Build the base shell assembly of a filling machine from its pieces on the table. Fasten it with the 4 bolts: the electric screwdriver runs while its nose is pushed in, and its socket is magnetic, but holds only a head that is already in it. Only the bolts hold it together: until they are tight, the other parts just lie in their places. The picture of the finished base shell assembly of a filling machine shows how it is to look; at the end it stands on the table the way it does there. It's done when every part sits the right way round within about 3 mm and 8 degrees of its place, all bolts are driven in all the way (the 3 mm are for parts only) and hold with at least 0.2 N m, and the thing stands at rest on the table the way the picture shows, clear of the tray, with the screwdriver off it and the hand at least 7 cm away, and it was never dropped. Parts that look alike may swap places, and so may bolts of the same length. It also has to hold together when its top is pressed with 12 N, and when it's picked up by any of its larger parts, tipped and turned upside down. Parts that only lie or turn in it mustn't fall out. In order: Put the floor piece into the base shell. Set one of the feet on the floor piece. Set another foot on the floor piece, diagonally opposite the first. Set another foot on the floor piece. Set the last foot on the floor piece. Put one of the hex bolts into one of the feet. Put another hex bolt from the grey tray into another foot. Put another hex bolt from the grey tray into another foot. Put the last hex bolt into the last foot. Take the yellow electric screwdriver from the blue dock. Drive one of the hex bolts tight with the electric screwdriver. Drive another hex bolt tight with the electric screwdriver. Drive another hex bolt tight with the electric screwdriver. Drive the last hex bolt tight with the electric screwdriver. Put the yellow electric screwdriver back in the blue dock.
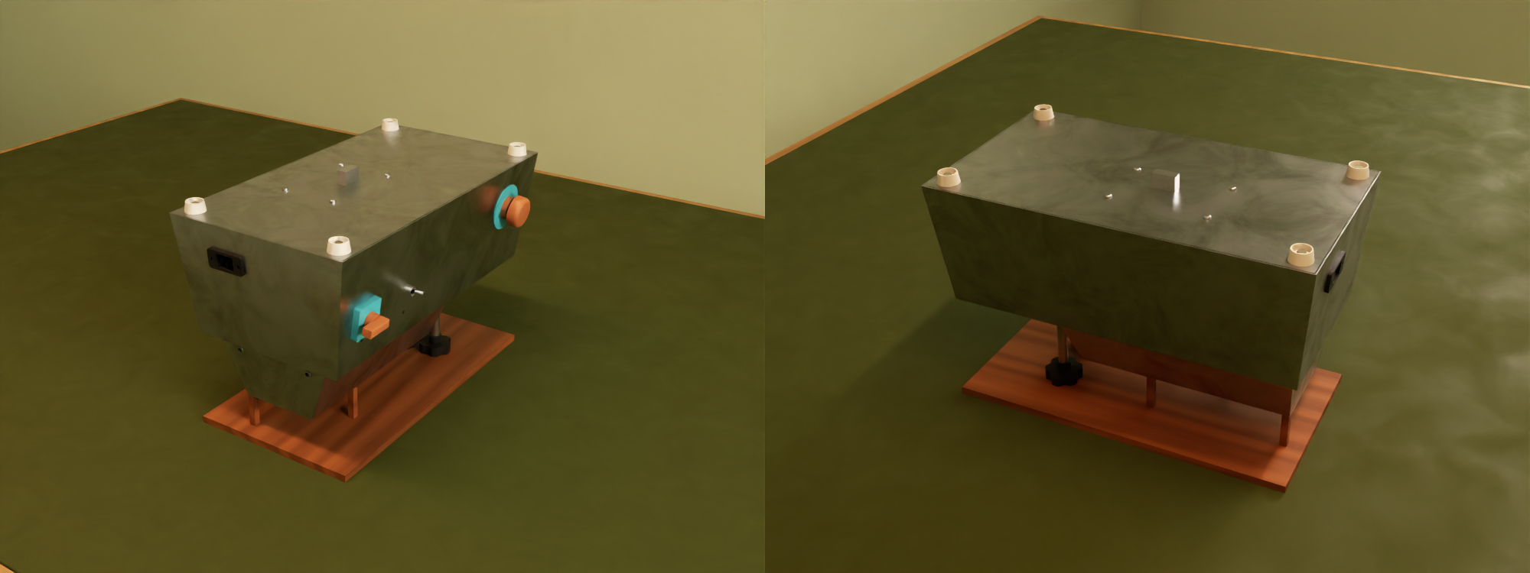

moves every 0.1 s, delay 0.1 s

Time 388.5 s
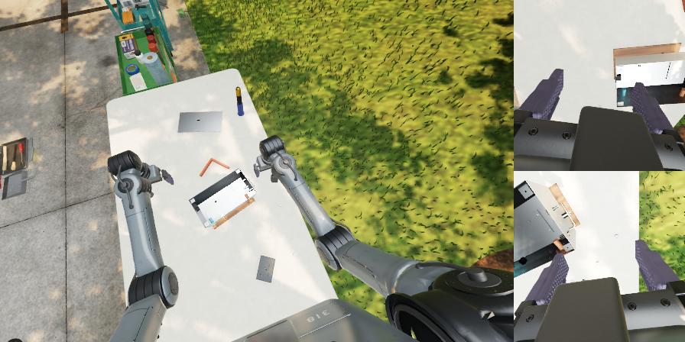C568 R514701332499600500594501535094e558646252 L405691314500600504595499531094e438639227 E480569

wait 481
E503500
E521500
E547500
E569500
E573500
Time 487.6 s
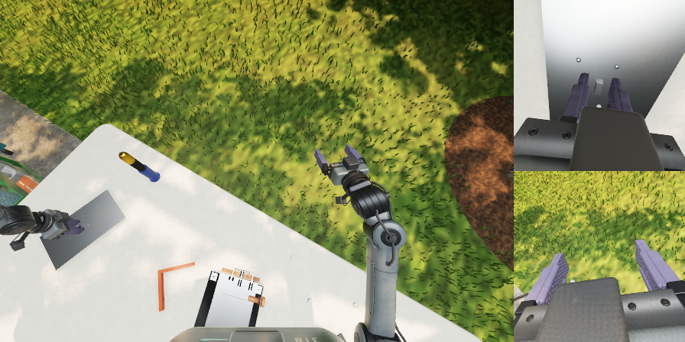C569 R560646324483542589598499520094e574651191 L324709266504600501567498426029e362604214 E500569

hold
hold
hold
hold
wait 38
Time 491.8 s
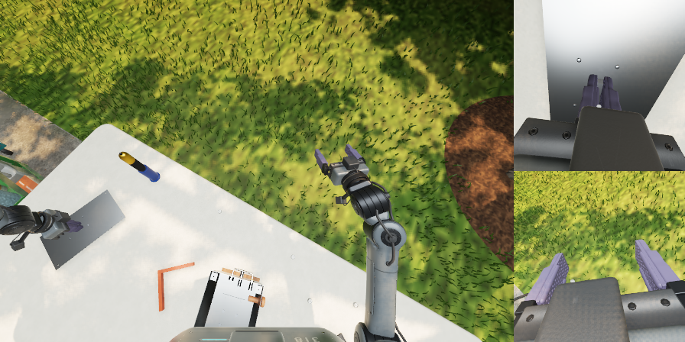C569 R560646324483542589598499520094e574651191 L324709266504600501567498426008e362604214 E500569

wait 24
R500499500 L500499499
R500496500e501495500 L500495499
R500490500e500489499 L500489500e500489501
R500484500e500483499 L499481501e500482501
R499479501e500478499 L498473502e500477500
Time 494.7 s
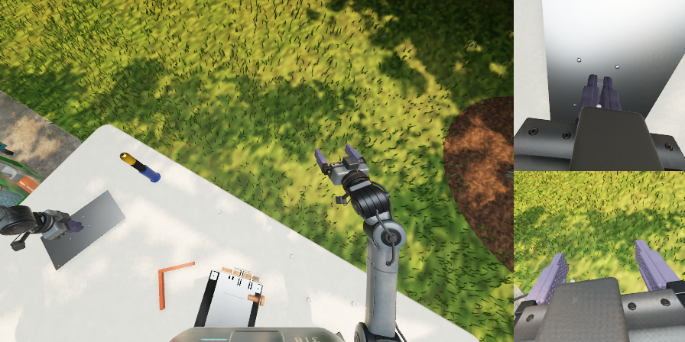C569 R560642325483542589598499519094e573647193 L325706268505600500566497425008e361600217 E500569

R499474500e500473499 L498468501e500472500
R499471500e499469499 L498466501e500468501
R499468501e499464499 L499465500e501466502
R499466501e499459498 L499463501e503464502
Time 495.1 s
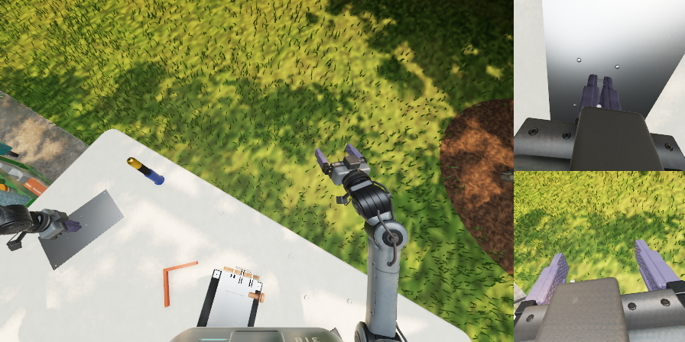C568 R562641325484542589598499518094e575648193 L326704270505600500566497425008e362600218 E500569

R500466501e498453496 L499463500e505463503
R500467501e497449495 L499464500e507463504
R499468501e495446493 L500466500e509465505
R500471501e494445491 L500470500e511468505
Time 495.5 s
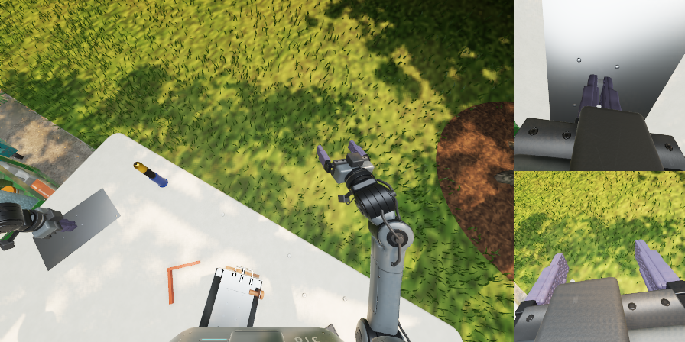C569 R557637324483541590598499519094e573649194 L322699267505600500567496426008e357595214 E500569

R500476502e494445490 L499474499e512472506
R500482502e494449490 L499479499e512478506
R499487502e493455490 L500484500e512484506
R500493501e494464491 L500491500e511490506
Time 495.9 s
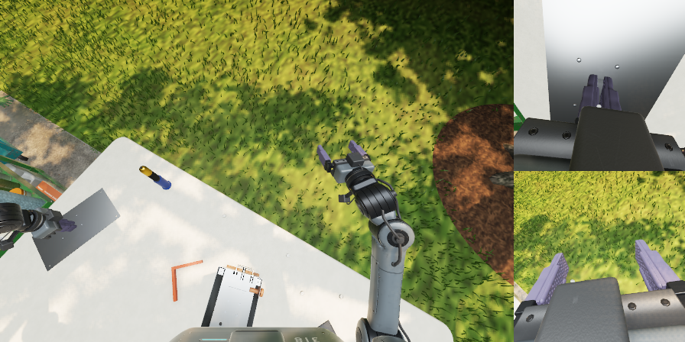C568 R563637324484541590598499519094e578650194 L327699266505600500567496426008e362596213 E500569

Re495474492 Le509495505
hold
hold
hold
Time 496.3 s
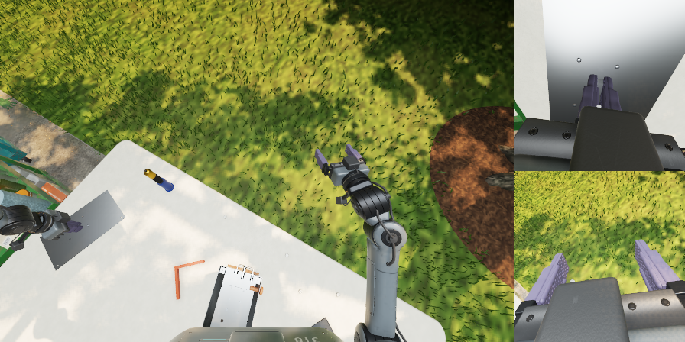C568 R563640324484542589598499518094e575646191 L327704269505600500566497425008e364599217 E500569

hold
R499499501
hold
hold
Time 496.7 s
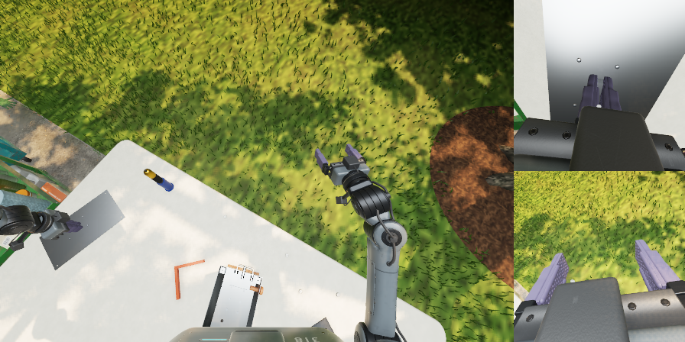C569 R564643326484542589598499518094e576649194 L328706271504600501566498425008e364601219 E500569

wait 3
L502492501500497500500
L508483501500493500500
L512477501500488500500
L515476500500485500500
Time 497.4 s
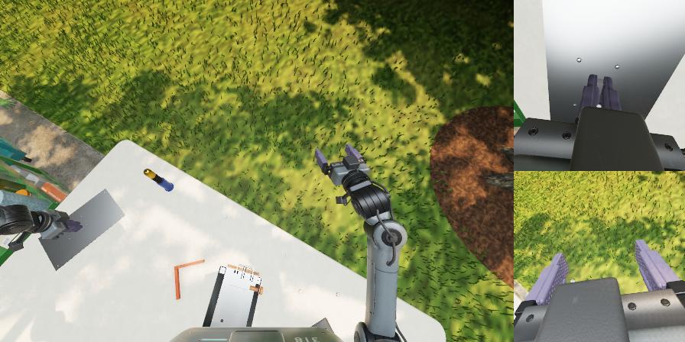C569 R564643326484542589598499518094e576649194 L329704271504600501569498427008e363599216 E500569

L517477501500483500500
L518479501500482500500e495484488
L519479501500482499500e494481490
L520479501500482499500e493478492
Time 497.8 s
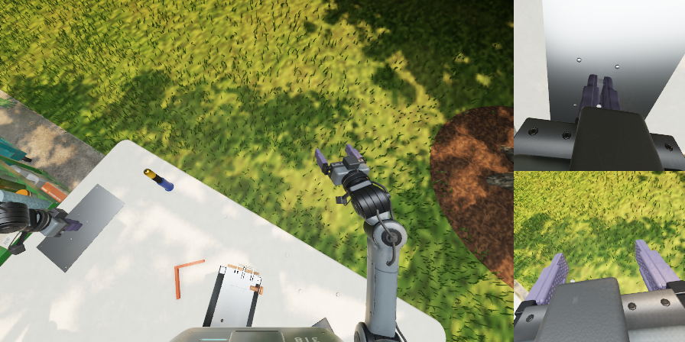C569 R564643326484542589598499518094e576648194 L337694272503600502586498449008e361594209 E500569

L519481501500485500500e495482493
L515482502500489500500e497486495
L510487501500493499500e498491497
hold
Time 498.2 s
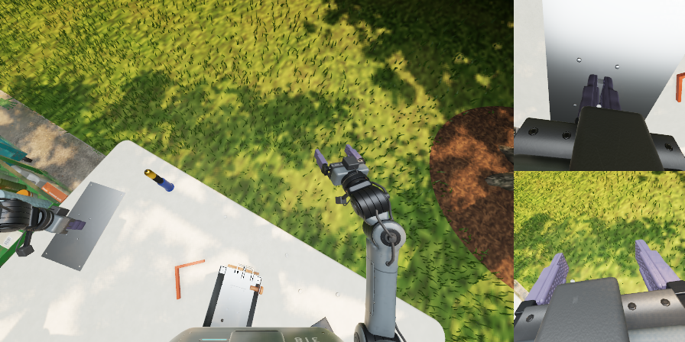C568 R563641324484542589598499518094e575646191 L344685271503600502595498470008e358585204 E500569

hold
hold
hold
B499499500
B497495500
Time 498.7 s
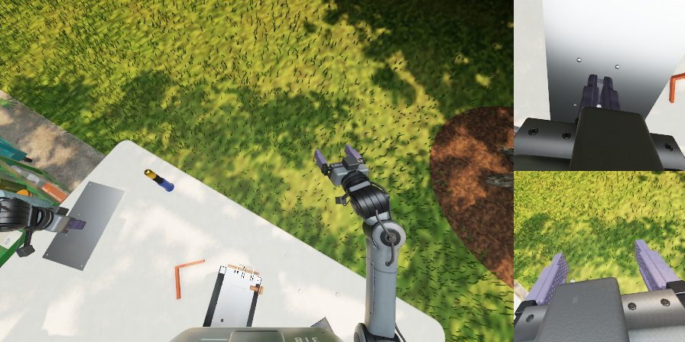C568 R563641324484542589598499518094e575646191 L345684271504600502596497472008e358584204 E500569

B494489500
B490483500
B486477500
B483471501
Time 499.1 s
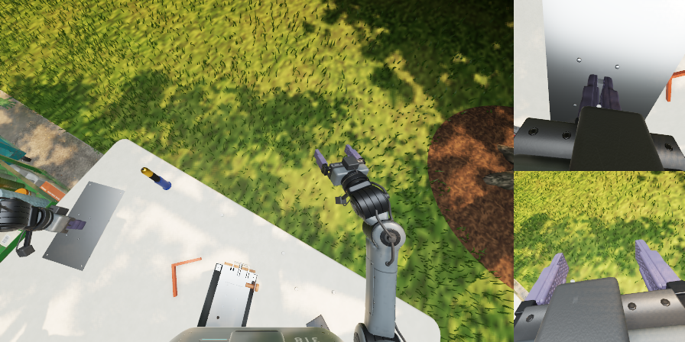C569 R562644322485542589598499517094e572649190 L344686271504600502596497471008e355586204 E500569

B480465501
B477460500
B474455500
B472451500
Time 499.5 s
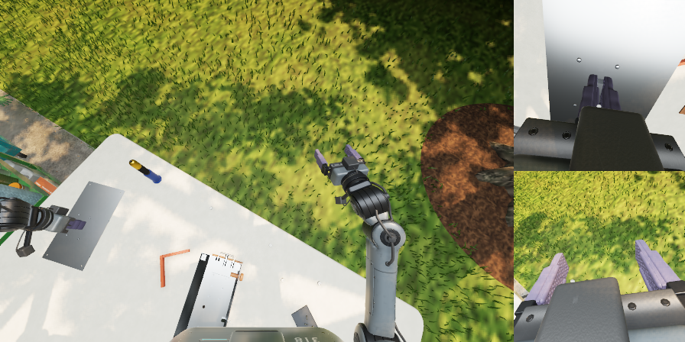C569 R561644320484542589598499519094e574649187 L343687266504600502596497473008e356587198 E500569

B470448501
B468445501
B466443501
B465441500
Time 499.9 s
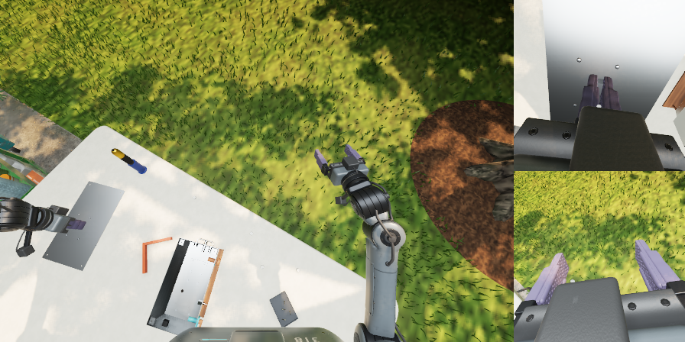C569 R564648324484542589598499518094e573653193 L346690270504600502596497472008e356590205 E500569

B464439500
B464439501
B465439501
L499497501 B465440501
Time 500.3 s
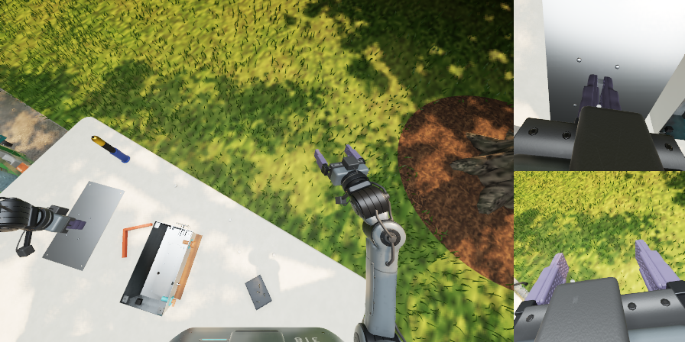C569 R561644323484542589598499518094e573649191 L344687270504600502596497472008e356587203 E500569

B466441500
B467443500
B469446501
B470449501
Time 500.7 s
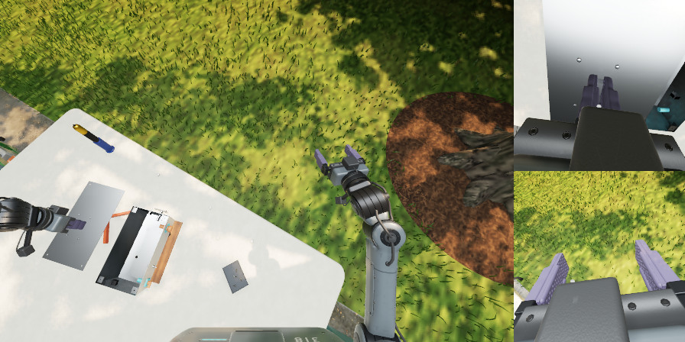C569 R565641323484542589598499517094e573646192 L346683272504600502596497471008e355583206 E500569

B473453500
B475458500
B478463501
B481468501
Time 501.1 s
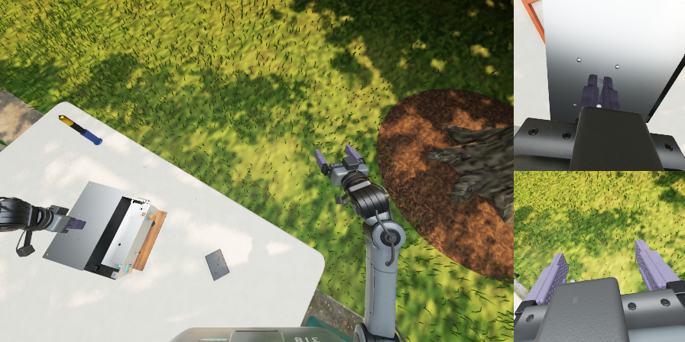C569 R566645323484542589598499519094e576650192 L348688269504600502596497472008e359588204 E500569

B485473500
B488479500
B491486500
B495492500
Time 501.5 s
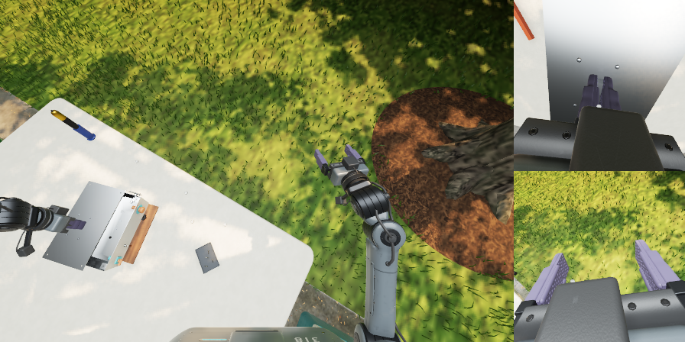C568 R567644322484542589598499518094e578649190 L349687268504600502596497472008e361587202 E500569

hold
hold
hold
hold
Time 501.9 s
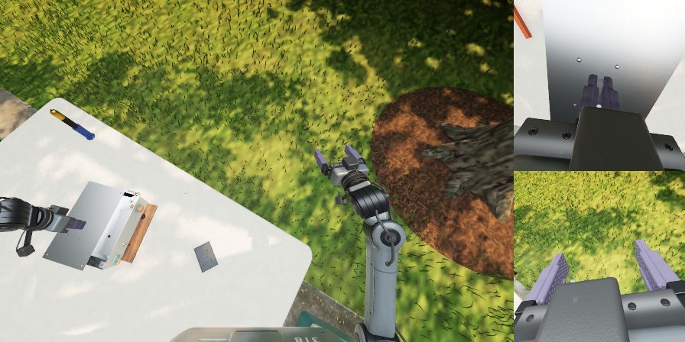C568 R559644324484542589598499518094e572649192 L342686271504600502596497472008e355586203 E500569

hold
hold
hold
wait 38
L502503500
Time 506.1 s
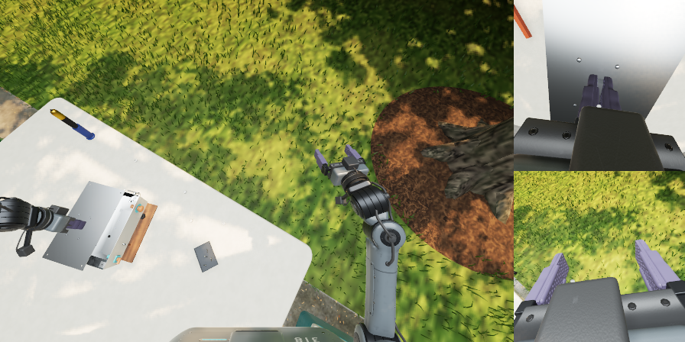C569 R560644324484542589598499518094e572649192 L342686271504600502596497472008e355586204 E500569

L505510499
L506516498
L504519499501500500500
L501519500
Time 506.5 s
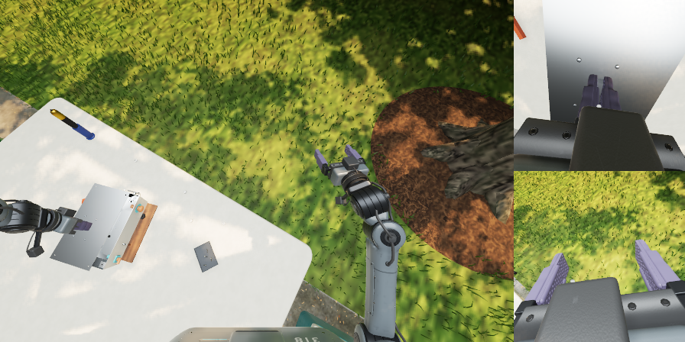C569 R560644324484542589598499518094e572649192 L344693270504600502596497472008e355589204 E500569

L499518500
L499515501
L499513500
L499507500
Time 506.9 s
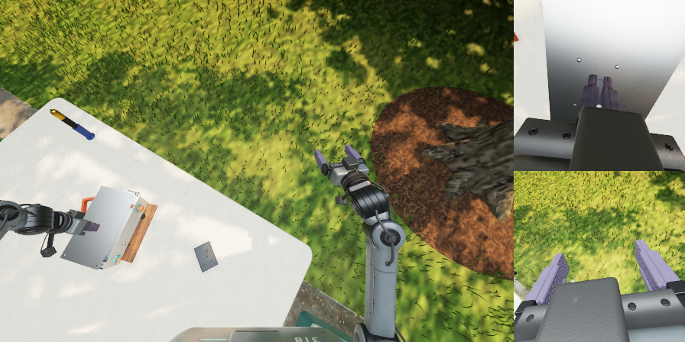C568 R560644324484542589598499518094e572649192 L344700270504600503596497472008e357595204 E500569

hold
hold
hold
hold
L499498501
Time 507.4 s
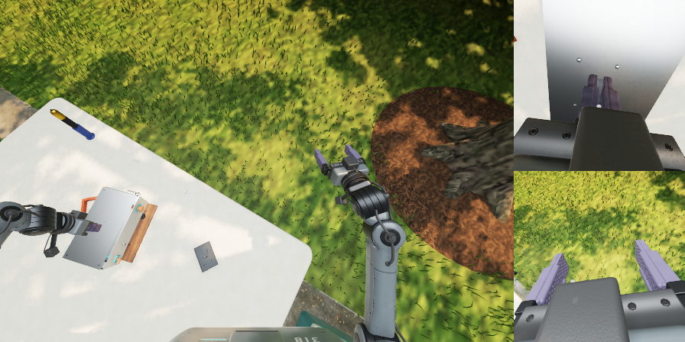C568 R560644324484542589598499518094e572649192 L344703270504600503596497472008e358596205 E500569

hold
hold
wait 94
L502499502500500499500
L505502503
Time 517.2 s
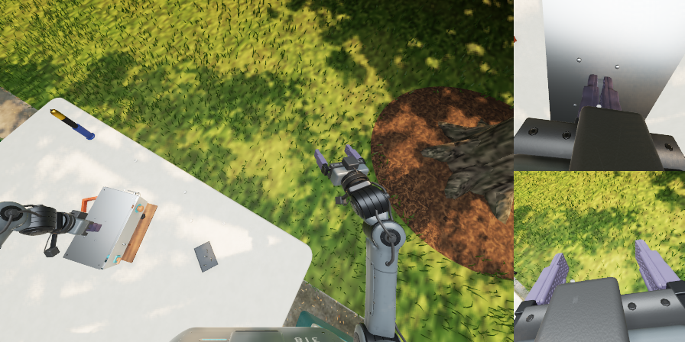C569 R560644324484542589598499518094e572649192 L344703270504600503596497472008e358596205 E500569

L504503503501500499500
L501503501
L498501500
L497500501
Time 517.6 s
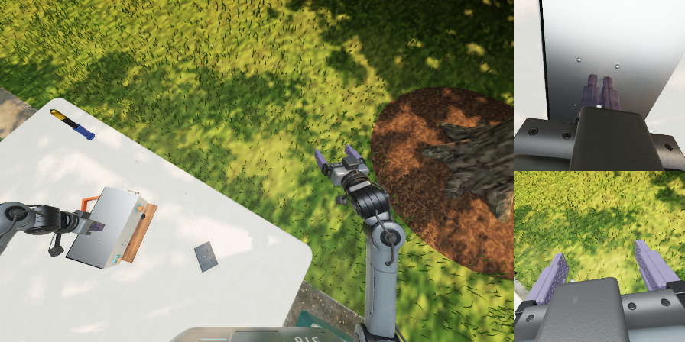C569 R560644324484542589598499518094e572649192 L346705271504600504596497472008e359598205 E500569

L496500501
L496500500
L497499499
L498499498499500500500
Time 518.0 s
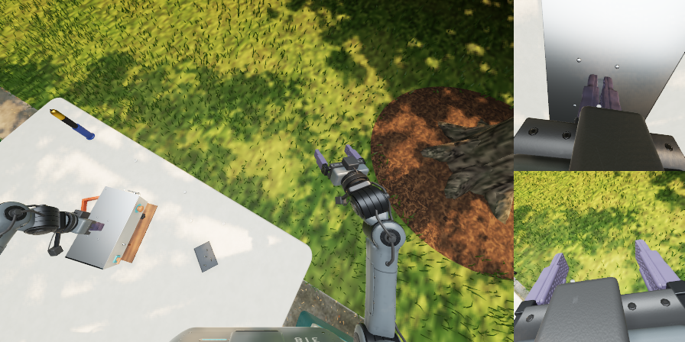C568 R560644324484542589598499518094e572649192 L345705271505600504596497472008e359599206 E500569

L498499496
L499499495
L499499494
hold
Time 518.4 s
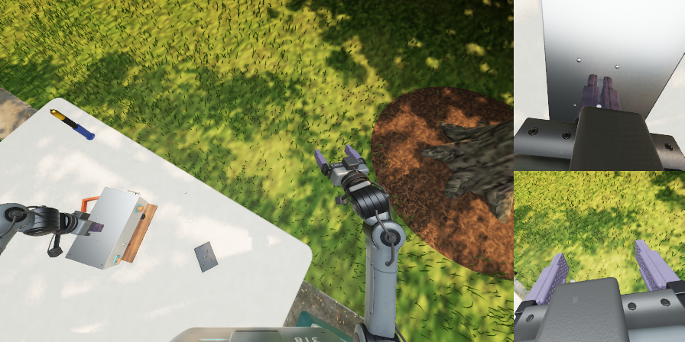C568 R560644324484542589598499518094e572649192 L345705270504600503596497472008e359598205 E500569

L500499497499500500500
L500499498499500501500
L500499499
L500499500
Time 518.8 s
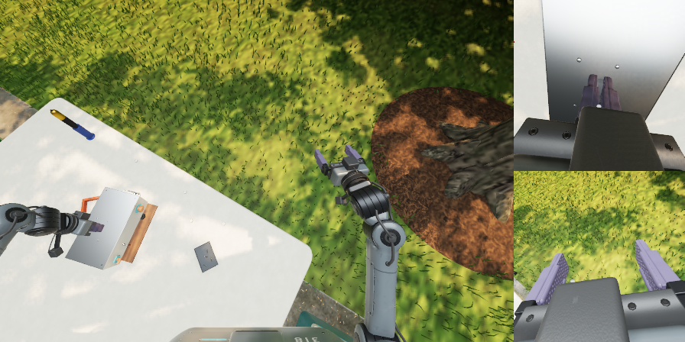C568 R560644324484542589598499518094e572649192 L345705270503600504596498472008e359598205 E500569

hold
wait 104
L501501500500500500516
hold
hold
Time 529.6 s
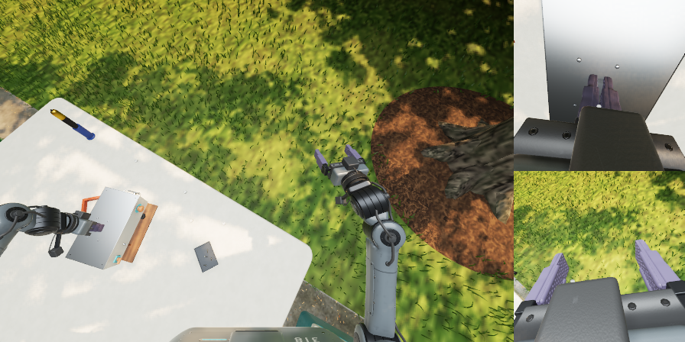C568 R559644324484542589598499518094e572649192 L345705270503600503596498472008e359598205 E500569

hold
hold
L499501500
L499499500
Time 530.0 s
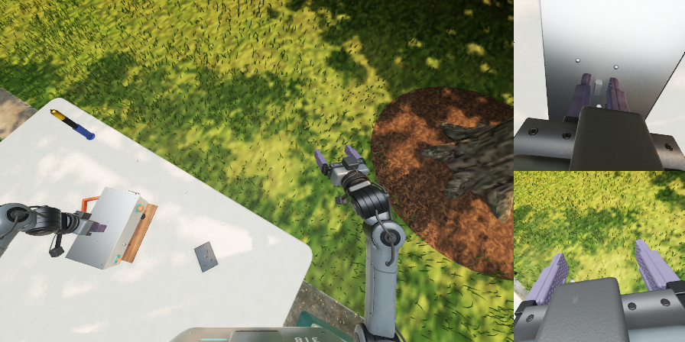C568 R560644324484542589598499518094e572649192 L345706270503600503596498472024e359598205 E500569

L499492500
L500482500
L504473501
L512471502
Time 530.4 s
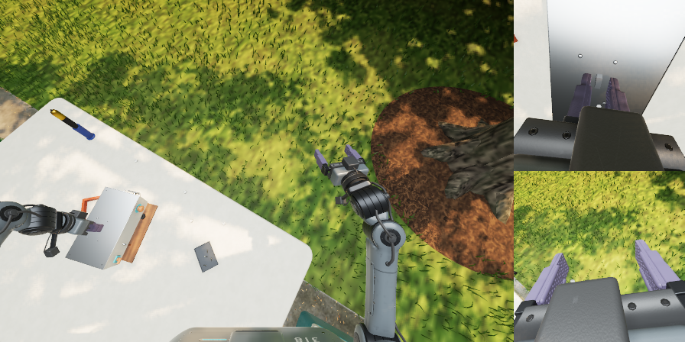C568 R559644324484542589598499518094e572649192 L345700270503600503596498472024e358595204 E500569

L524478503
L535489505
L543499507
L548507509499500500506e502509511
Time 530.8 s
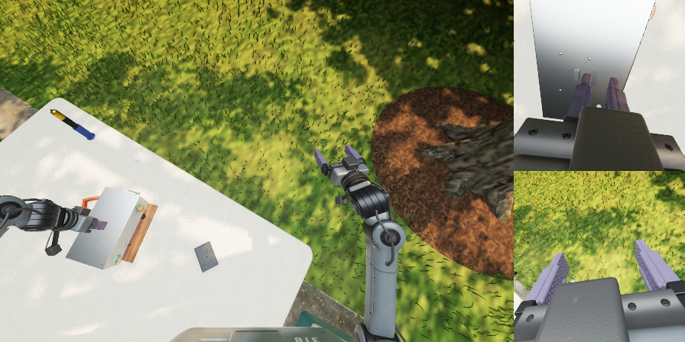C568 R559644324484542589598499518094e572649192 L355692271503600503596498472024e356590202 E500569

L548516508
L546521507
L545525505500501499500
L542527506
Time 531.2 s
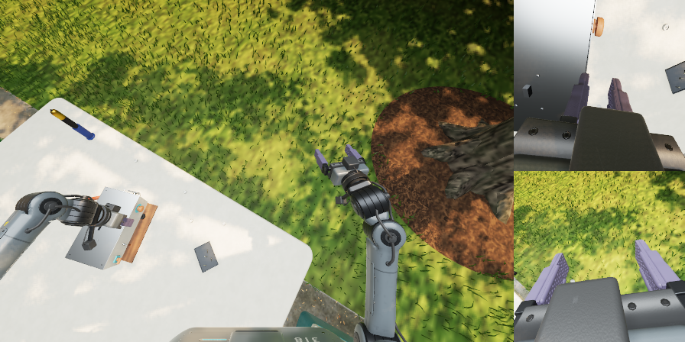C568 R560643324484542589598499518094e572649192 L378699275503600502596498472030e359599207 E500569

L541528508
L540529508
L540531507
L540533506
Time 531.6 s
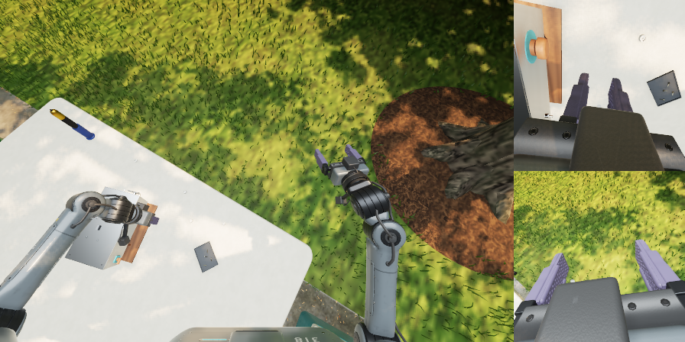C568 R560643324484542589598499518094e572649192 L396712278503600502596498471030e367614211 E500569

L538534506
L535536505
L530538504
L526540504
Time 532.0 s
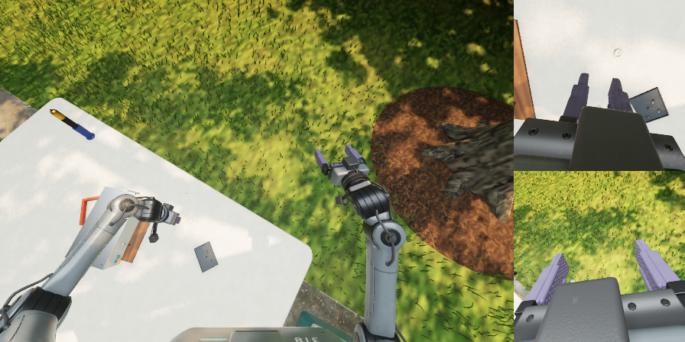C568 R559643324484542589598499518094e572649192 L412728281503600502596497471030e379627215 E500569

L519539503500501501500
L513536503
L506529502
L501520501
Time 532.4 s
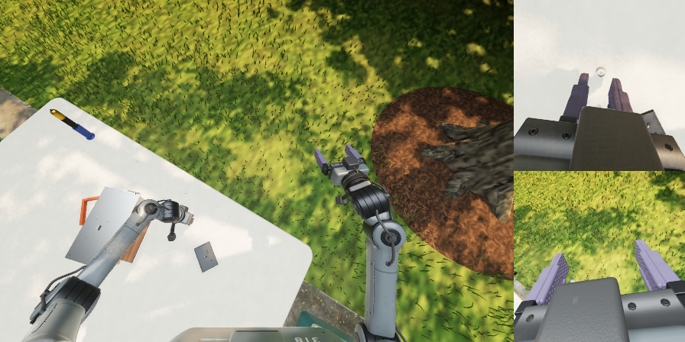C568 R560643324484542589598499518094e572649192 L419745282502600502596498470030e389634219 E500569

L499509500
hold
L500500500
hold
hold
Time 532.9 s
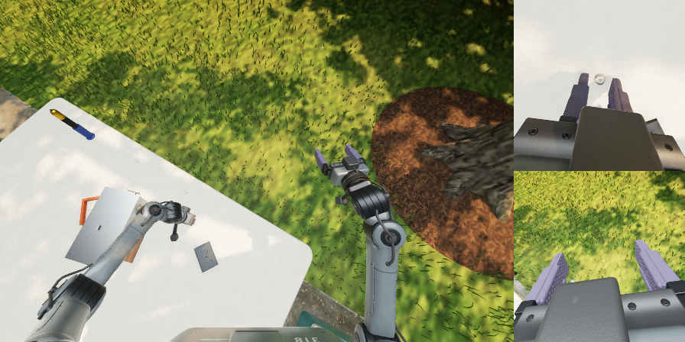C568 R559643324484542589598499518094e572649192 L419748282502600502596498471030e391636220 E500569

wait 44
L501503500
L501507500
L501509500
L501508500
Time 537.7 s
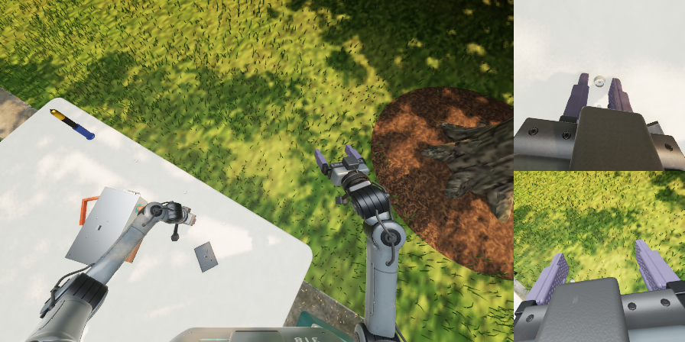C568 R559643324484542589598499518094e572649192 L420750282503600502596498470030e392636220 E500569

L500505500
hold
L500500500
L500500500500500500479
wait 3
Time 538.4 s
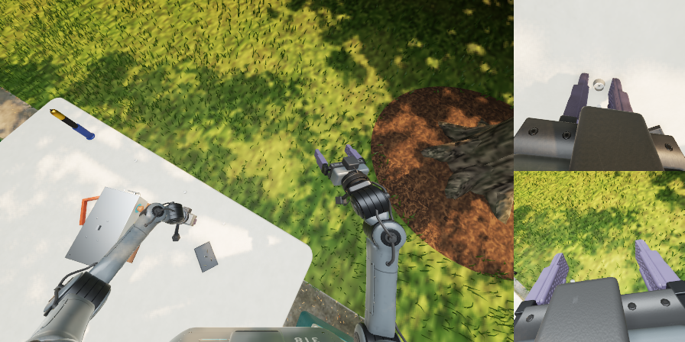C568 R559643324484542589598499518094e572649192 L420752282503600502596498470030e393637221 E500569

hold
hold
hold
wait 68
L500497500
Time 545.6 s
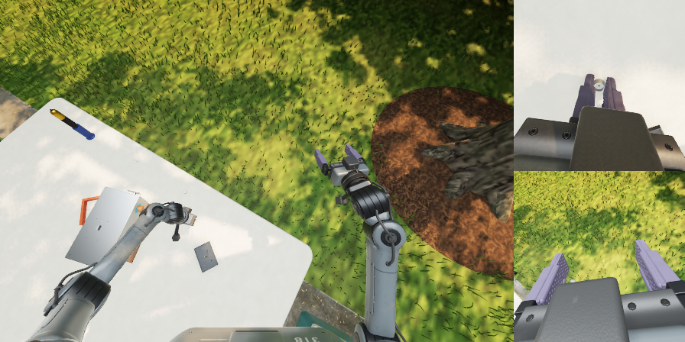C568 R559643324484542589598499518094e572649192 L420752282503600502596498470015e393637221 E500569

L500489500
L499478500
L497466500
L495457501
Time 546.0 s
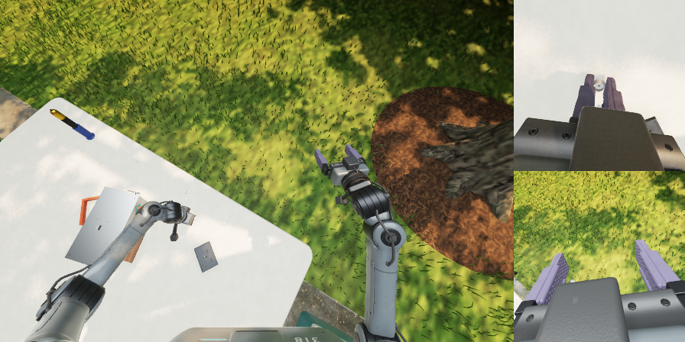C568 R560643324484542589598499518094e572649192 L420745282502600502596498471015e391636219 E500569

L492452504
L489450506
L485451506e482482506
L481452507e474472513
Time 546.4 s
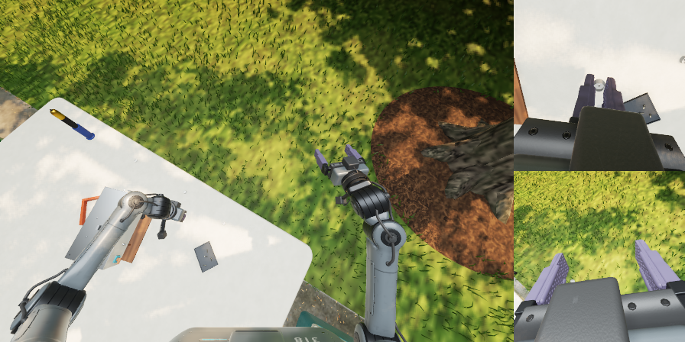C568 R560643324484542589598499518094e572649192 L417727284502600503596499470015e383631217 E500569

L476454508e468463517
L472456510e468458517
L468458510e470454515
L464461511e473453511
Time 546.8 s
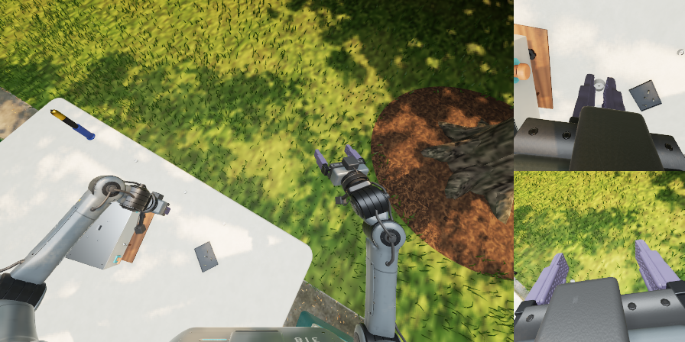C568 R559644324484542589598499518094e572649192 L405704288502600503596499470015e371616223 E500569

L459466513e478456509
L456473516e484462507
L454483518
L455494517
